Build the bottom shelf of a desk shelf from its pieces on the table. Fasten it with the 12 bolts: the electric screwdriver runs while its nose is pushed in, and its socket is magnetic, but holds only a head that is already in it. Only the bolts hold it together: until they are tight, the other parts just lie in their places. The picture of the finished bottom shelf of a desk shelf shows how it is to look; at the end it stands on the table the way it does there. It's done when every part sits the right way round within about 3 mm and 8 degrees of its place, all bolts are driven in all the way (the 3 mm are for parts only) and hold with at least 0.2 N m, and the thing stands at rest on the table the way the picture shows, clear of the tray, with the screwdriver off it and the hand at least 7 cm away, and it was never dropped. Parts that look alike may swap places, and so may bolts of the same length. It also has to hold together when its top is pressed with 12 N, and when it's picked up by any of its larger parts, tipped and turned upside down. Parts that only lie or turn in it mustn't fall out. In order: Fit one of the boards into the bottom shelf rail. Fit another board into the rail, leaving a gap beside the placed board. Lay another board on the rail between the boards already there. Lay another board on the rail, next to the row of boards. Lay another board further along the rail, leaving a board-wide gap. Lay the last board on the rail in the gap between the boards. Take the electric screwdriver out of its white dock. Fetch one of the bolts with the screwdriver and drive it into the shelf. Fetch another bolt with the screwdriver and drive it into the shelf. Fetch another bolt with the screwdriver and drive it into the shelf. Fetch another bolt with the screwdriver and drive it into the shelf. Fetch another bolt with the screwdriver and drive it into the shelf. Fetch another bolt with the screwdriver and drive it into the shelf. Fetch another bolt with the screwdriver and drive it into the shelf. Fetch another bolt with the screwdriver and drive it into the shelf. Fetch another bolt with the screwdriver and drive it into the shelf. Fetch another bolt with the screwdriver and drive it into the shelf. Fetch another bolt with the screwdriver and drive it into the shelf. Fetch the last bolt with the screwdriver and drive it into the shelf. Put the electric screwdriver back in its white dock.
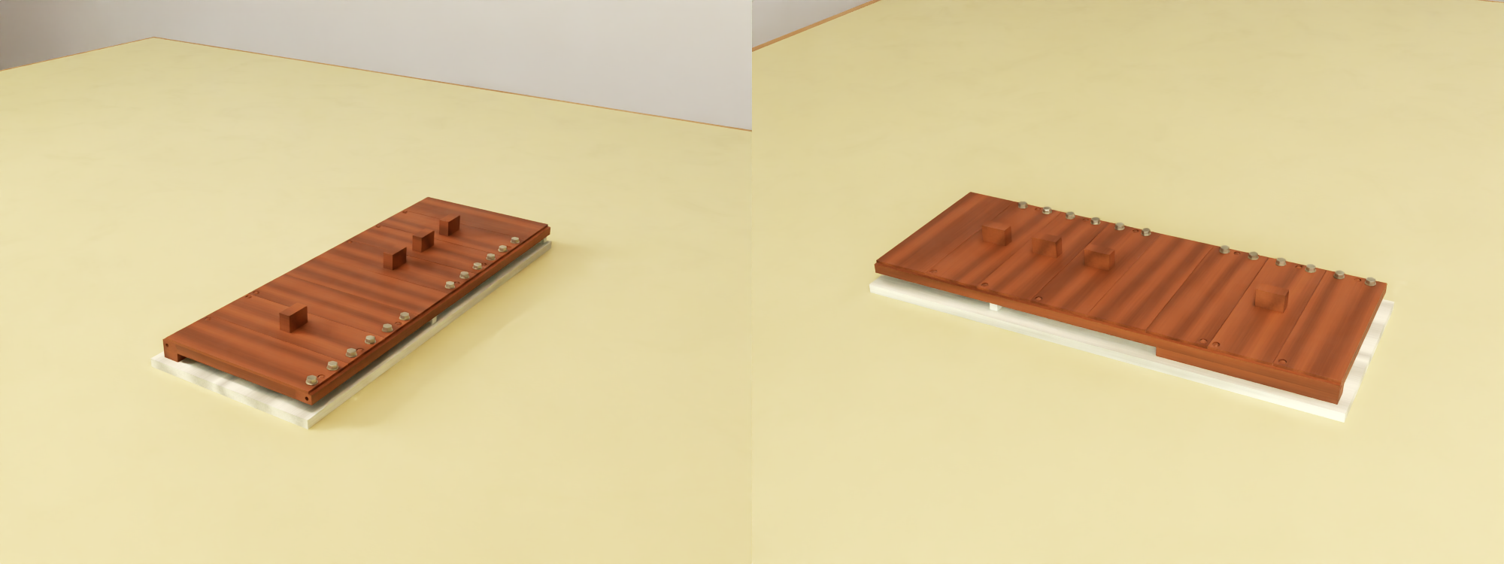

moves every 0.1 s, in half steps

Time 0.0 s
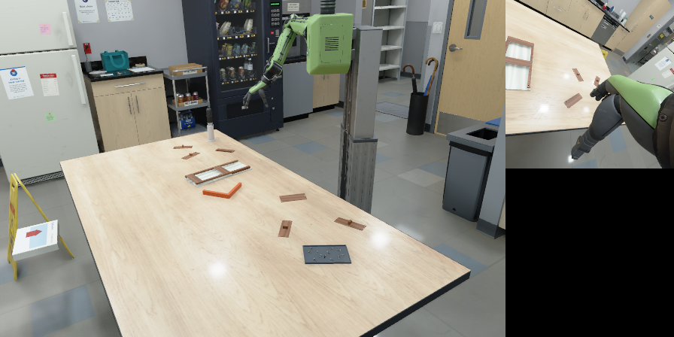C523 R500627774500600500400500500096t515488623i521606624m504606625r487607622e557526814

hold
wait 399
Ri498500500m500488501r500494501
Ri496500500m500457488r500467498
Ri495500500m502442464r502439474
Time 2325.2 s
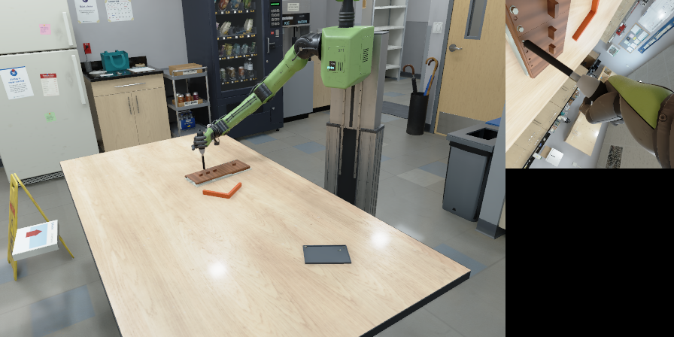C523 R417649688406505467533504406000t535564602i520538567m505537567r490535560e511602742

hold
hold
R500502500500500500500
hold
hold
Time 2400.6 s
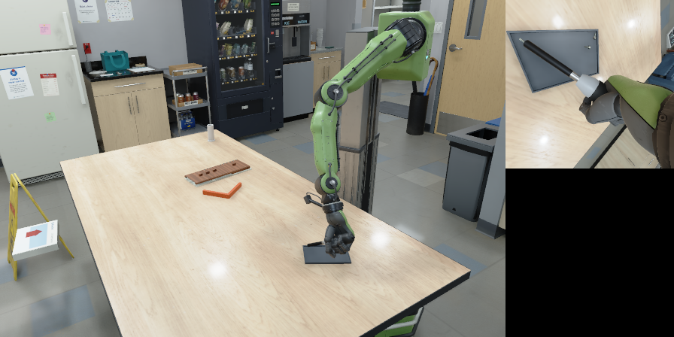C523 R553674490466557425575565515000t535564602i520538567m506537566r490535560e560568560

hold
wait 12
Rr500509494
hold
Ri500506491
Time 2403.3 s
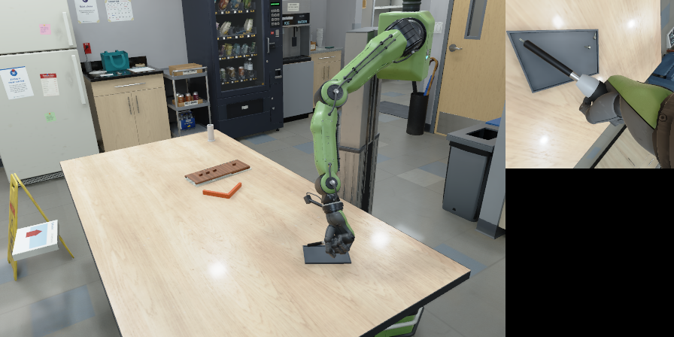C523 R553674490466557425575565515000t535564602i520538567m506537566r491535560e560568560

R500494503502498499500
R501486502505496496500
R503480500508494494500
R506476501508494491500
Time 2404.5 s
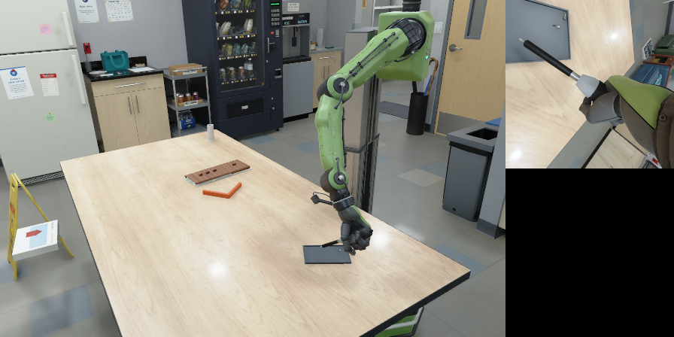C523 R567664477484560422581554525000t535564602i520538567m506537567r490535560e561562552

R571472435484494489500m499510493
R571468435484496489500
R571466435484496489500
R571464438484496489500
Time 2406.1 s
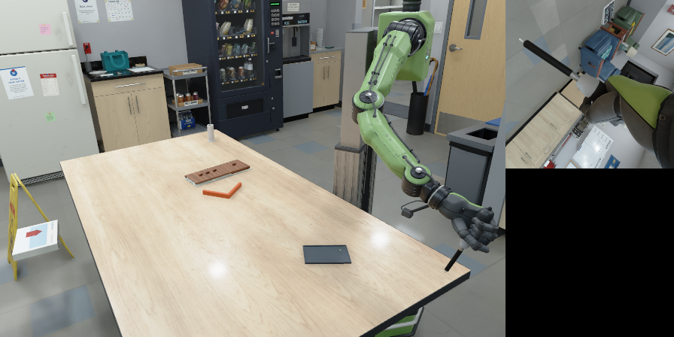C523 R626624429502519402596526507000t535564602i520538567m505537567r490535560e583572536

R565430460486502483500
R565430462485502481500
R563430464487502480500
R563428466490504480500
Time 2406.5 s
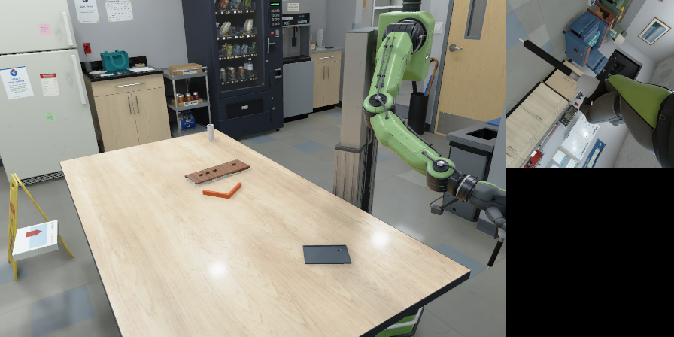C523 R638611421502510401599514503000t535564602i520538567m506537566r490535560e591574533

R561428471489504483500
R550440479491502485500
R535456486493500488500m499510493
R518476494
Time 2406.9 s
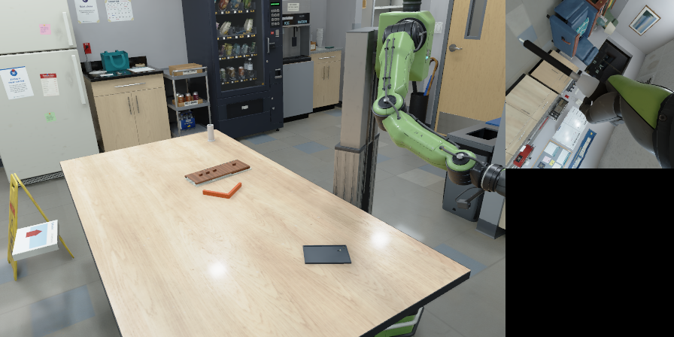C523 R649598416501503400600503501000t535564602i520538567m505537566r490535560e599575530

hold
hold
Rm500510494
hold
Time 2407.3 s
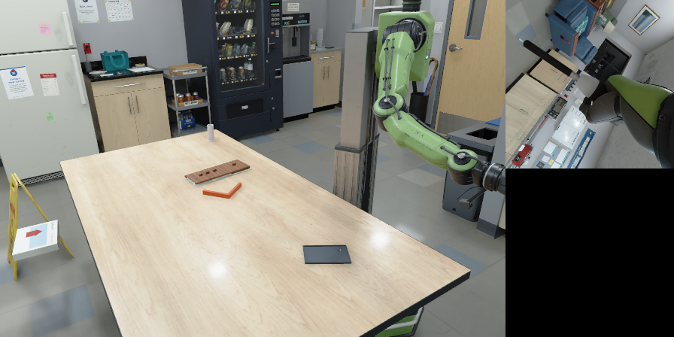C523 R649598416501502400600503501000t535564602i520538567m505537566r490535560e599575530

hold
hold
B500500499
R493498501 B500500495
R482498496503502500500 B500500489
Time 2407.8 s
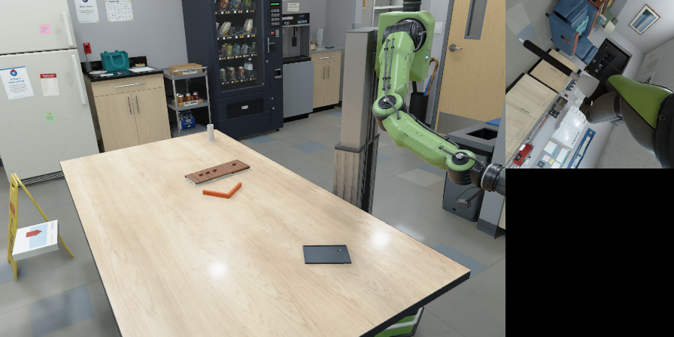C523 R646598415500503400600503500000t535564602i520538567m505537566r490535560e599575530

R468498492 B500500482
R460498491503504500500 B500500475
R455500492 B500500469
R457500493503504500500 B500500465
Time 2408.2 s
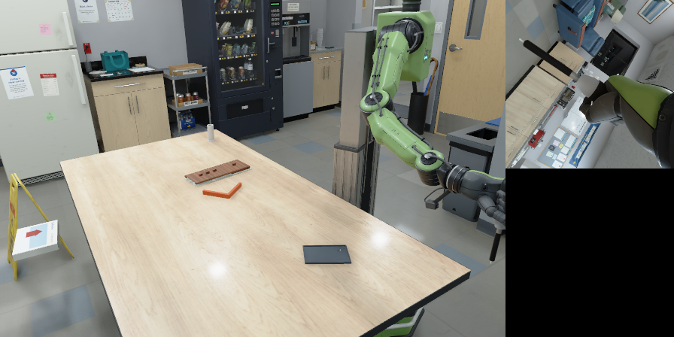C523 R625598413491504400600503491000t535564602i520538567m505537566r490535560e590573532

R459500496r500509494 B500500459
R462498497501504502500i500506491 B500500454
R460500498501504502500 B500500448
R459500499 B500500444
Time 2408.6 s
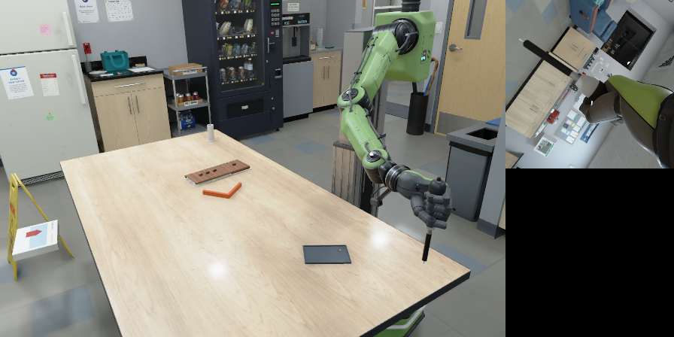C523 R580599418473504404596504473000t535564602i520538567m505537566r491535560e574571538

R460500504502504499500e496492498 B500500439
R464500505502504499500 B500500435
R468498507m500510493 B500500431
R470504511500504500500 B500500427
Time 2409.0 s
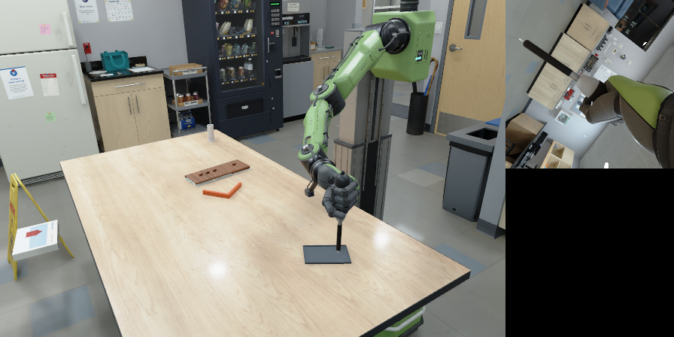C523 R531599434453505412588503454000t535564602i520538567m505537566r491535560e556569551

R469500509 B500500423
R470500511r499509494 B500500420
R476498511500502500500 B500500418
R480500513 B500500416
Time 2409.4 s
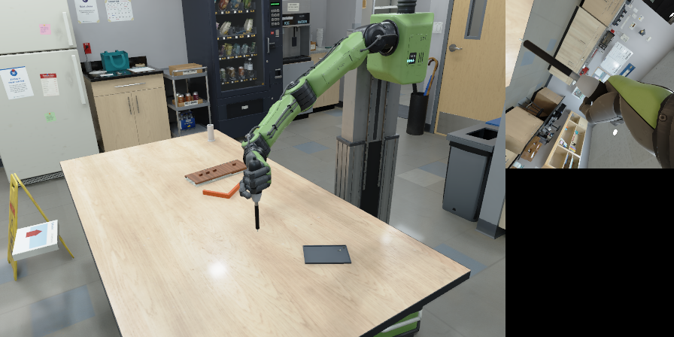C523 R480600467433504426574503433000t535564602i520538567m505537566r491535560e536569571

R487496513500504500500 B500500414
R490498513 B500500413
R493498511 B500500411
R493502511i501506491 B500500410
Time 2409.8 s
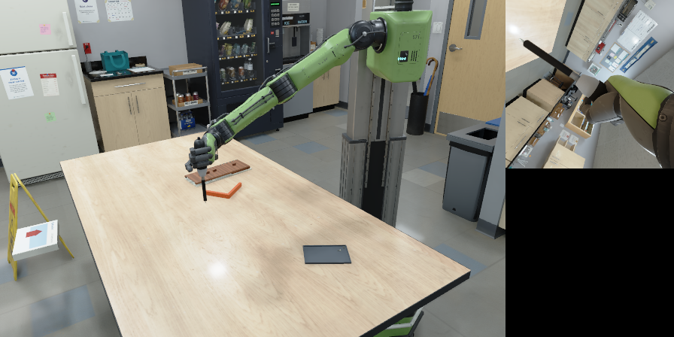C523 R439600515415504447553503415000t535564602i520538567m505537566r490535560e523568598

R493498508 B500500411
B500500411
R502496499 B500500412
R506498495 B500500413
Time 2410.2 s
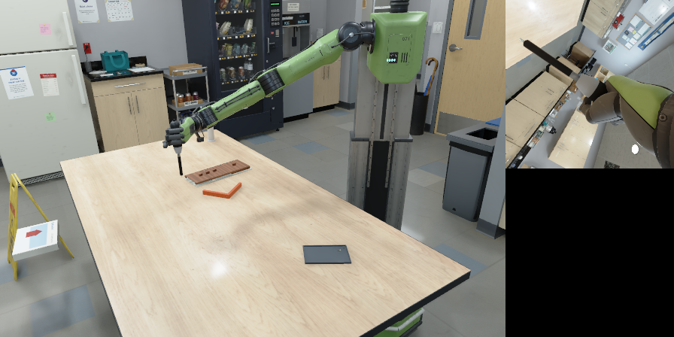C523 R413600570405504470530503405000t535564602i520538567m505537566r490535560e515568629

R507498492 B500500414
R505496491 B500500417
R506496488 B500500419
R508496484499498498500 B500500422
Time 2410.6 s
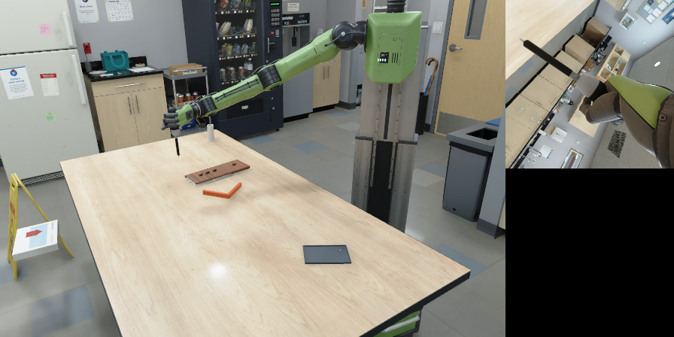C523 R402600624400504494506503400000t535564602i520538567m505537566r490535560e515569658

R508496481m500511494 B500500425
R507494477502498499500 B500500429
R506494472502498499500 B500500433
R507494469 B500500437
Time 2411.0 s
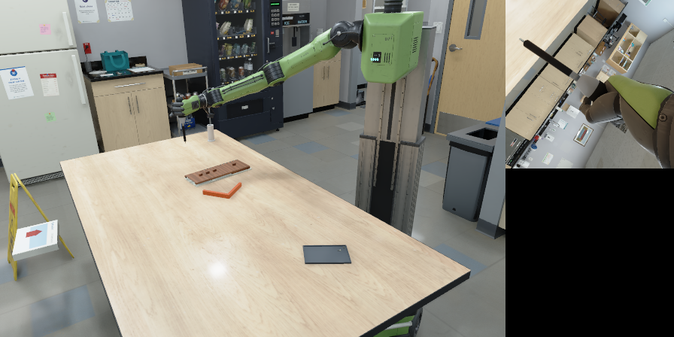C523 R404599666401504513487504401000t535564602i520538567m506537566r490535560e522569683

R505496468500496497500 B500500441
R506494465e502506503 B500500447
R505498464499496498500 B500500451
R502490460500496500500 B500500457
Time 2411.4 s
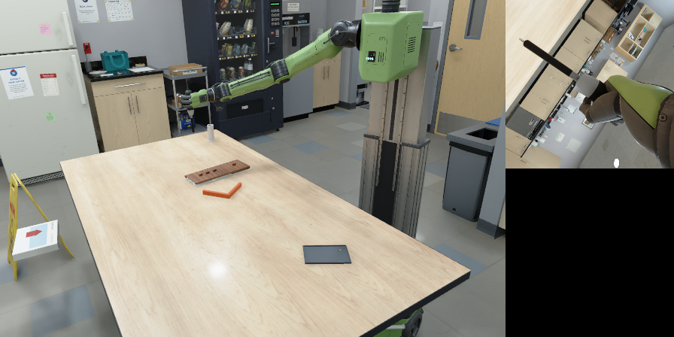C523 R409599692403505524476503403000t535564602i520538567m506537566r490535560e531570700

R504498459 B500500462
R501494456500496500500 B500500468
R501494456 B500500474
R500494457500496500500 B500500480
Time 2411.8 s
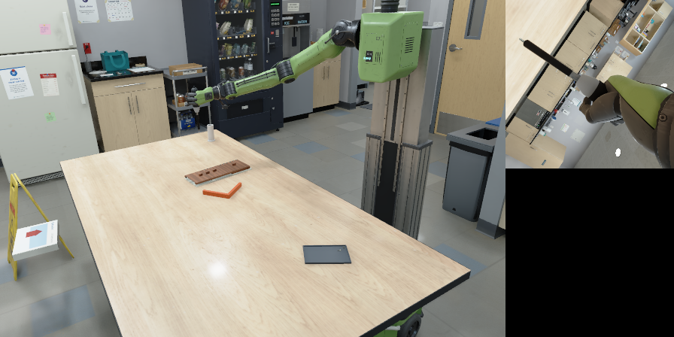C523 R415598705405504532469504405000t535564602i520538567m506537566r490535560e537572709

R501494456500496500500 B500500485
R501496456498496501500 B500500491
R501496456498496501500
R501496459498496501500
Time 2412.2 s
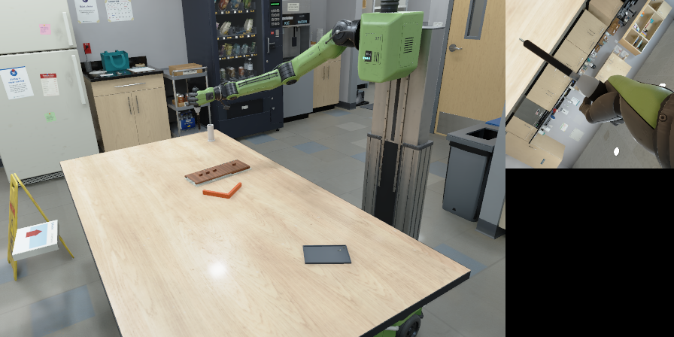C523 R416598701405503532469503405000t535564602i520538567m506537566r490535560e540574711

R501496466
R502498480r499509493
hold
R503498498
R503498498
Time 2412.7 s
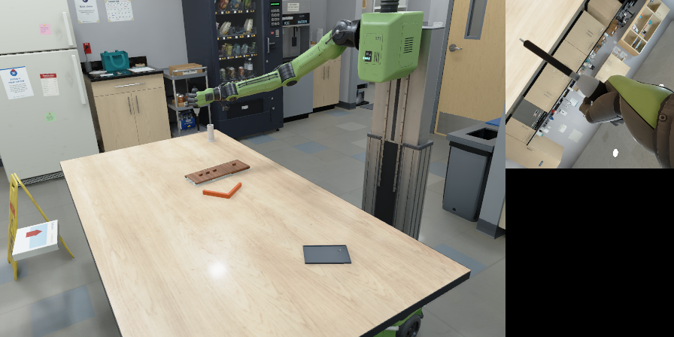C523 R416598698405503531469502405000t535564602i520538567m506537566r490535559e540575709

Ri500507491
Rr499509494
R504498502
R502498499
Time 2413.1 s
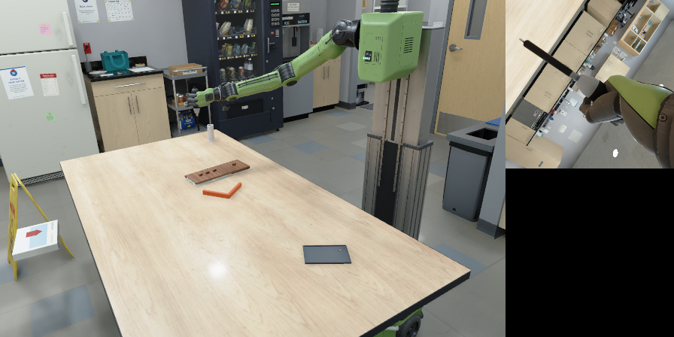C523 R416598697405503531469502405000t535564602i520538567m506537566r490535559e540575709

hold
hold
R502502499
R503516500e501518502
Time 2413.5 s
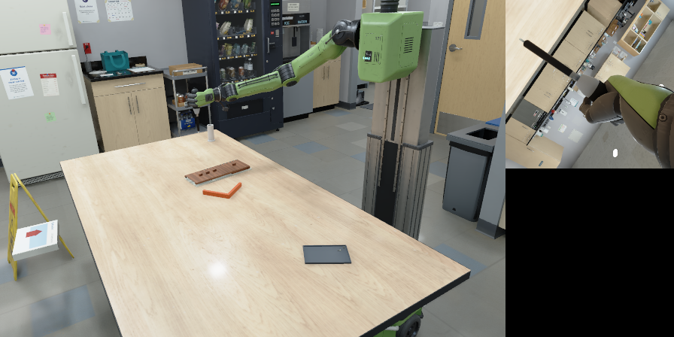C523 R416598697405503531469502405000t535564602i520538567m506537566r490535559e540575709

R503534500i501507491e501536504
R502548499e501552504
R500552500m499511494e500556503
R502558499e500562503
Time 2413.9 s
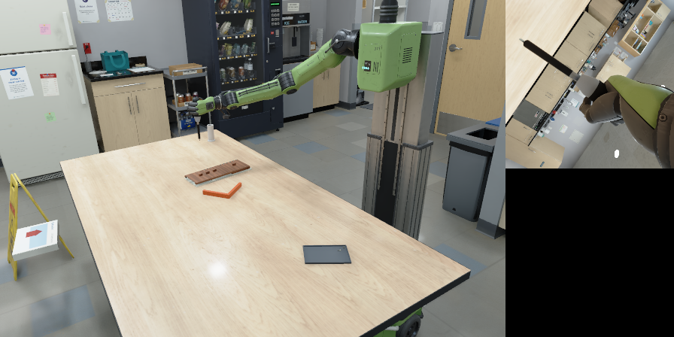C523 R416609697405503531469502405000t535564602i520538567m505537566r490535559e540584709

R502558499e501564504
R502552499e502562509
R500540500e501552512
R500524500e501538514
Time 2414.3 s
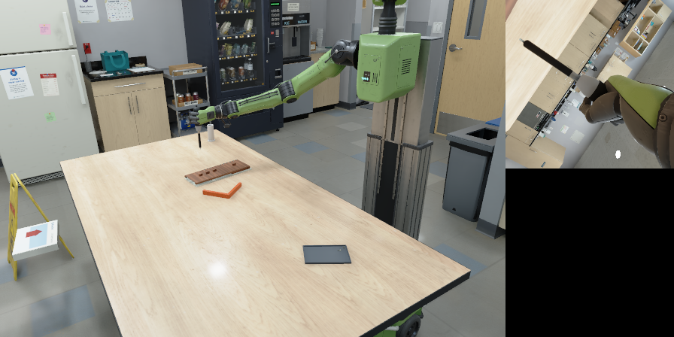C523 R416620697405503531469502405000t535564602i520538567m505537566r490535560e540595708

hold
hold
hold
Rm500511494
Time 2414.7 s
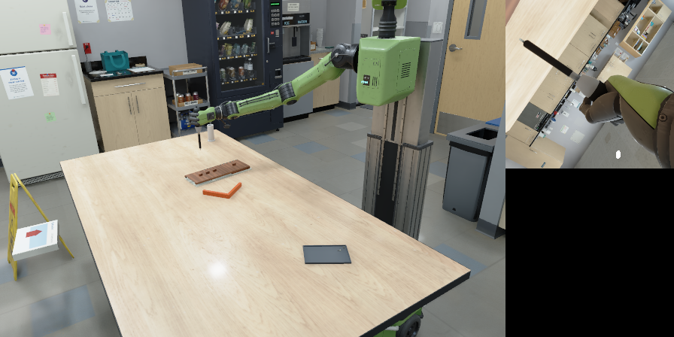C523 R416620697405503531469502405000t535564602i520538567m505537566r490535560e540597709

hold
Ri501507492
hold
hold
R502504499
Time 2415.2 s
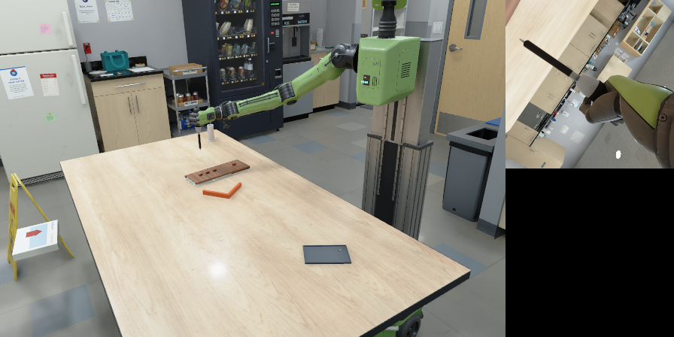C523 R416620697405503531469502405000t535564602i520538567m505537566r490535560e540597709

R502518499m500510494e501520502
R502536499e501540504
R503550500e502554506
R501554502e501558504
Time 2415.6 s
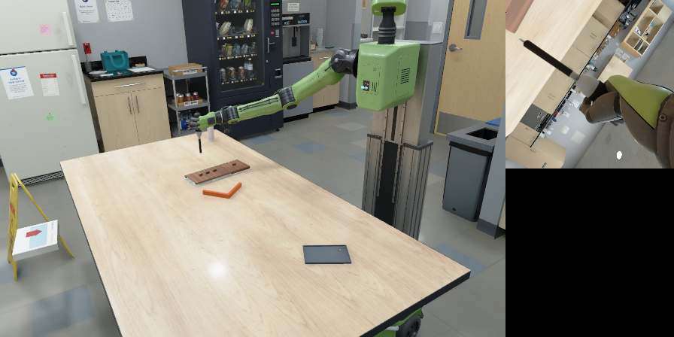C523 R416627697405503531469502405000t535564602i520538567m505537566r490535560e540604709

R502558499e501564504
R502556499e501566507
R502552499e501562512
R500540500e503554513
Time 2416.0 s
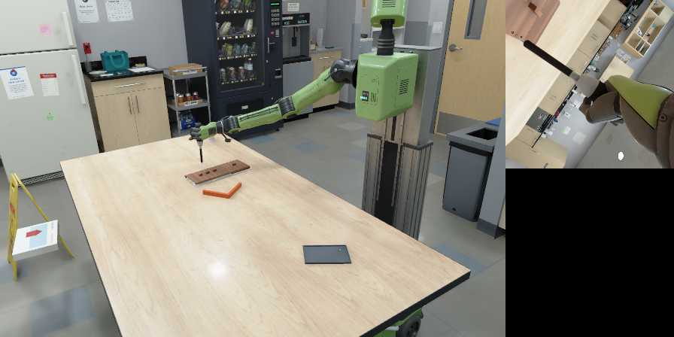C523 R416640697405503531469502405000t535564602i520538567m505537566r490535560e540615708

R500524500e501540514
Rm501511494
hold
hold
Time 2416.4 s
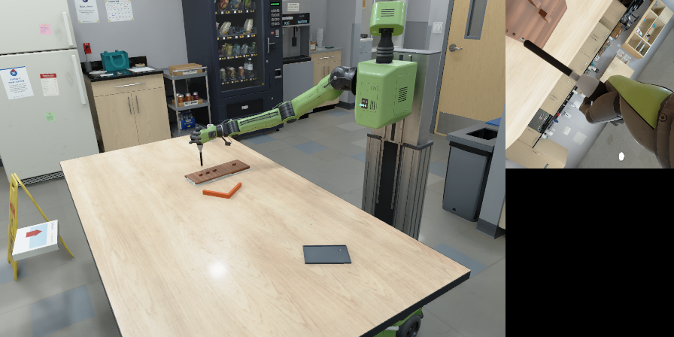C523 R416643697405503531469502405000t535564602i520538567m506537566r490535560e540620709

R503500498
hold
Rm499510494
hold
Ri500506491
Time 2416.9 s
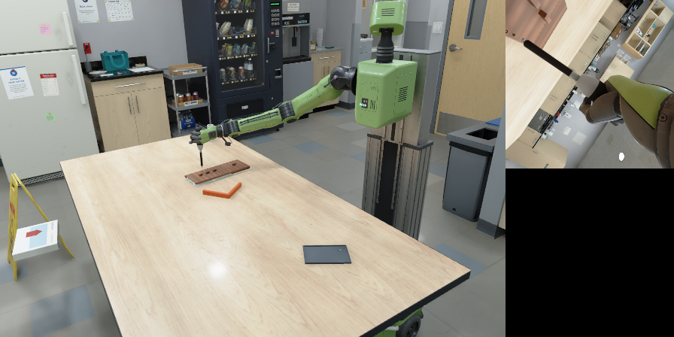C523 R416643697405503531469502405000t535564602i520538567m505537566r490535560e540620709

hold
hold
hold
hold
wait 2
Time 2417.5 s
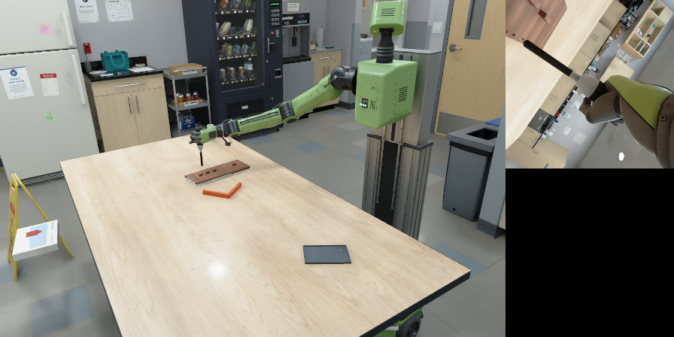C523 R416643697405503531469502405000t535564602i520538567m505537566r490535560e540620709

hold
Ri501507491
hold
hold
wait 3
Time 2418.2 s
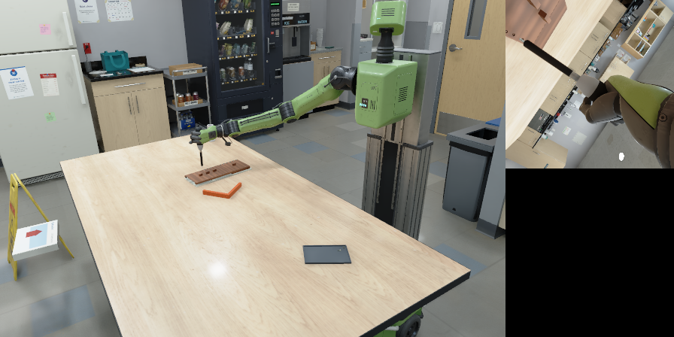C523 R416643697405503531469502405000t535564602i520538567m505537566r490535560e540620709

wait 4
Rr500509495
hold
hold
hold
Rr499509494
hold
hold
hold
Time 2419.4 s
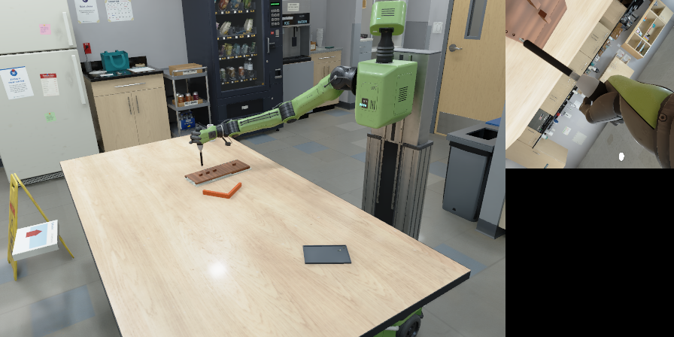C523 R416643697405503531469502405000t535564602i520538567m505537566r491535560e540620709

hold
hold
hold
hold
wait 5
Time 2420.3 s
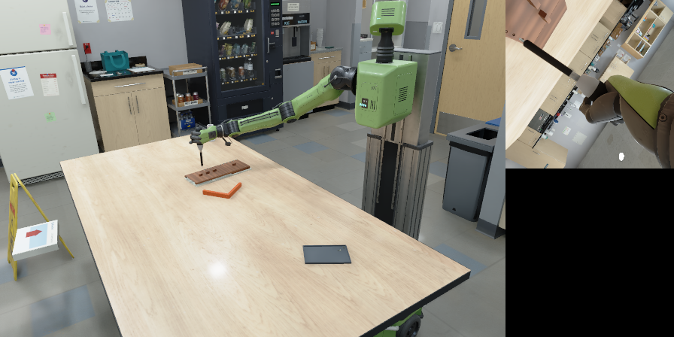C523 R416643697405503531469502405000t535564602i520538567m505537566r491535560e540620709

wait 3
Ri501507492
hold
hold
Rr499509493
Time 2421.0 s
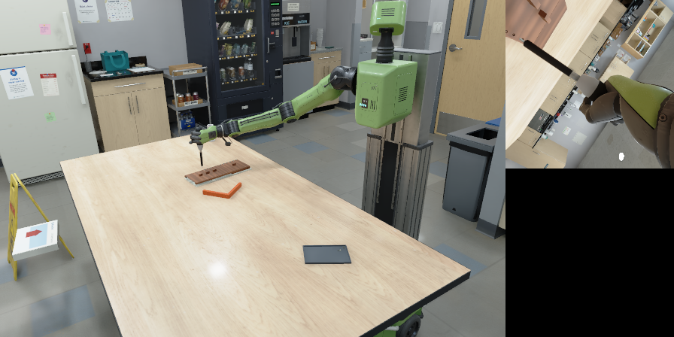C523 R416643697405503531469502405000t535564602i520538567m505537566r490535560e540620709

hold
hold
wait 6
Ri500506491
hold
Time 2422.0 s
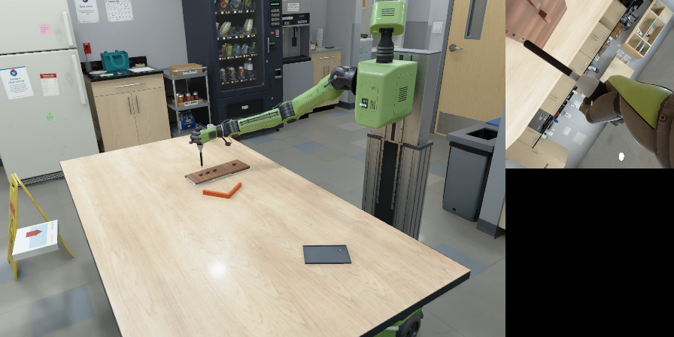C523 R416643697405503531469502405000t535564602i520538567m505537566r490535560e540620709

Rr499509494
hold
hold
hold
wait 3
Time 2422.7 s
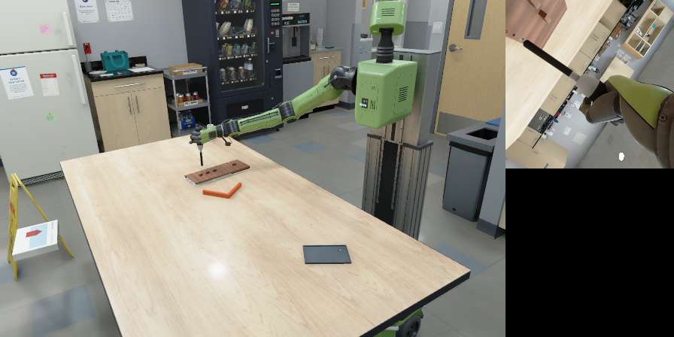C523 R416643697405503531469502405000t535564602i520538567m505537566r490535560e540620709

Ri501507491
hold
hold
hold
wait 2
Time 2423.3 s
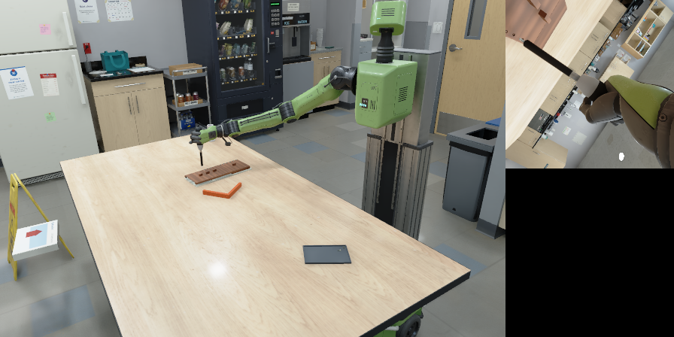C523 R416643697405503531469502405000t535564602i520538567m505537566r490535560e540620709

R500500500
R496506498502504499500e497508492
R494512495502508499500
R492512493502508499500
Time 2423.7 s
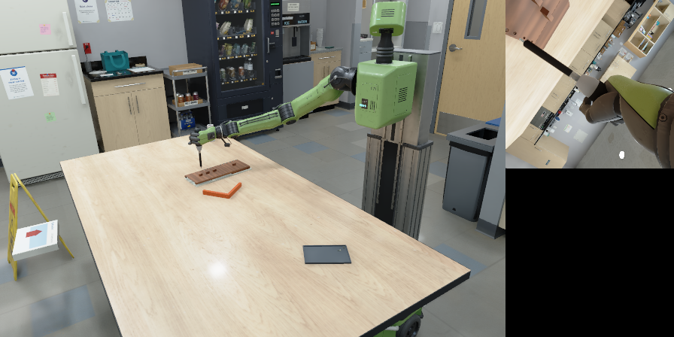C523 R415645697406503534466503406000t535564602i520538567m505537566r490535560e539621707

R495518494500506497500m501510493
hold
hold
hold
Rm500510494
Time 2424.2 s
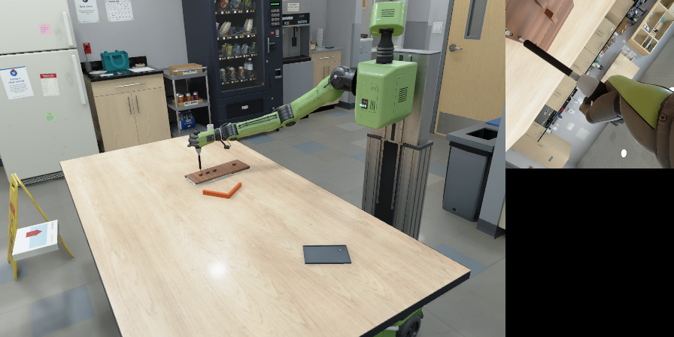C523 R414647697407503536464504407000t535564602i520538567m506537566r490535560e538623704

hold
hold
Rm499510494
hold
hold
Rr500509494
R502498499
hold
hold
Rr499509494
Ri501507492m500511494
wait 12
Rr499509494
hold
Ri500506491
hold
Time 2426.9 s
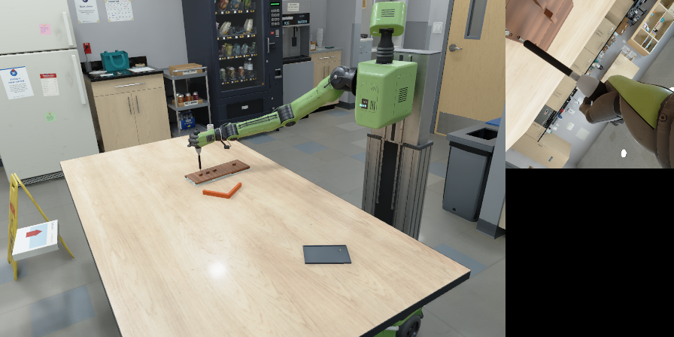C523 R414647697407503536464504407000t535564602i520538567m506537566r490535560e538623704

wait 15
Ri501507491
hold
hold
hold
hold
hold
hold
hold
hold
hold
hold
hold
hold
Rm499510493
hold
hold
hold
hold
Rm500510494
hold
R502500499499500498500
R502502499
R502502499
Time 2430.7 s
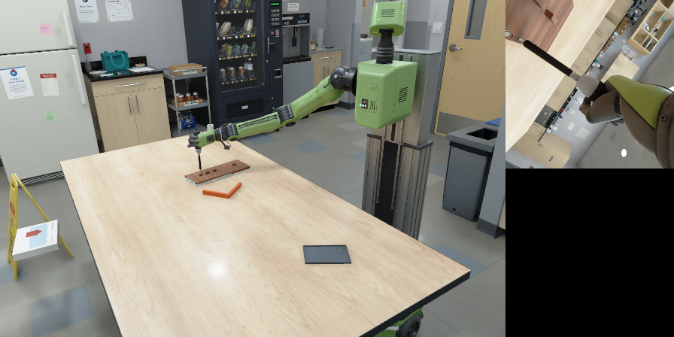C523 R414647696407503536464503407000t535564602i520538567m505537566r490535560e538623704

hold
R502500499
Rm500511494
R504500499
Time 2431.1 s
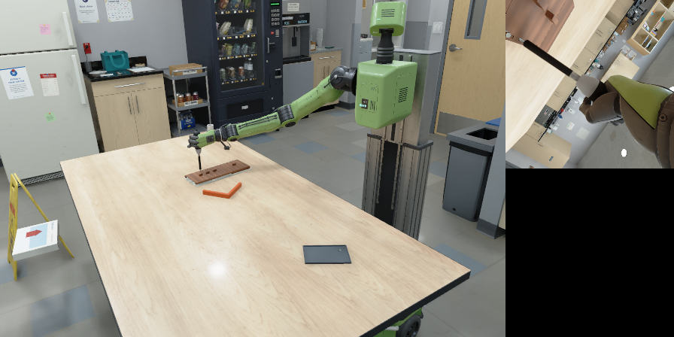C523 R414647696407503536464503407000t535564602i520538567m505537566r490535560e538623703

hold
R502498503
R501498504
hold
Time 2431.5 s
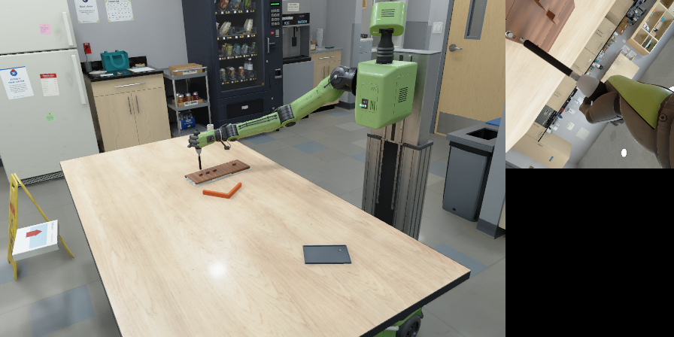C523 R414648697407503536464503407000t535564602i520538567m505537566r490535560e538623704

R499498498499502498500
R500498497
R503500498502500499500
Rm501510494
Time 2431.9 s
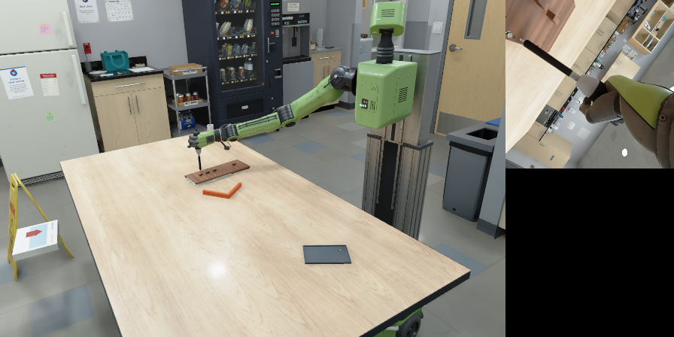C523 R414648697407503537463504407000t535564602i520538567m505537566r490535560e538623703

hold
hold
hold
hold
Rm499510494
hold
hold
hold
hold
hold
hold
Rr499509493
hold
hold
hold
hold
hold
hold
hold
hold
Rr499509494
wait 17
Rr500509494
hold
Rm500510494
hold
hold
hold
Rr499509494
hold
hold
hold
hold
hold
hold
hold
hold
hold
hold
hold
hold
Rr499509494
hold
hold
hold
hold
hold
hold
hold
hold
hold
R503500500
hold
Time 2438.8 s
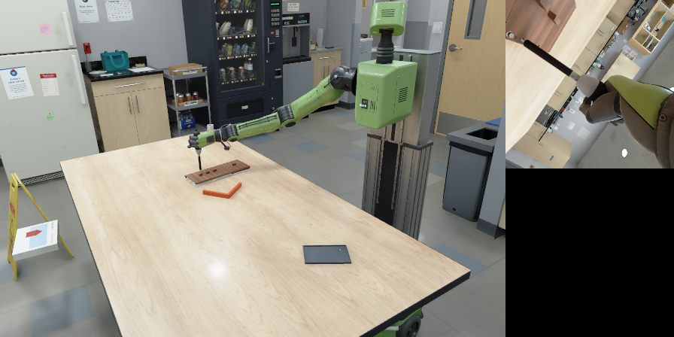C523 R414648697407503537463504407000t535564602i520538567m505537566r490535560e538623703

R503500500
R502500499
R502502499
R502500496
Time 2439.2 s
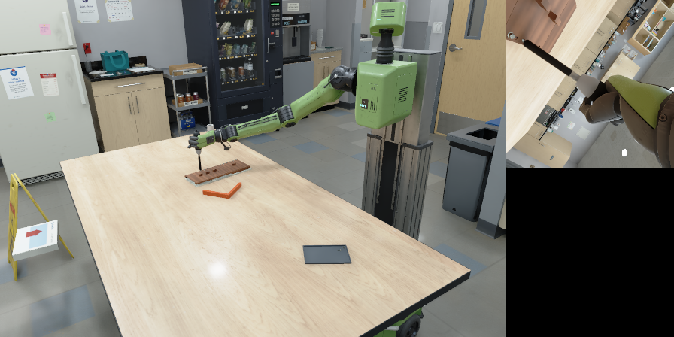C523 R414648697407503537463504407000t535564602i520538567m505537566r490535560e538623703

hold
R502500496
R500500500
R498500504499502498500
